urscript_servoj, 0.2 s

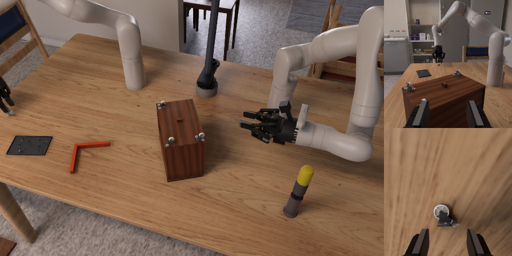R joints -58 59 -8 61 -3 76 -16, 415 -749 50, -3 31 -95, -95 -32 -7, 41. L joints -38 47 -10 108 -53 95 -24, 411 249 270, -8 -99 -7, -100 8 0, 40. Camera 1150 309 967, -67 -22 -71, -32 95 1
servoj([-1.0146, 1.0381, -0.1353, 1.0648, -0.0442, 1.3187, -0.2879]) # right
rq_move(134) # right
servoj([-0.6614, 0.8233, -0.1759, 1.8911, -0.9198, 1.6608, -0.4233]) # left
rq_move(135) # left

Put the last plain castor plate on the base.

servoj([-1.0130, 1.0419, -0.1343, 1.0975, -0.0446, 1.2749, -0.2861]) # right
servoj([-0.6612, 0.8228, -0.1755, 1.8910, -0.9198, 1.6609, -0.4249]) # left
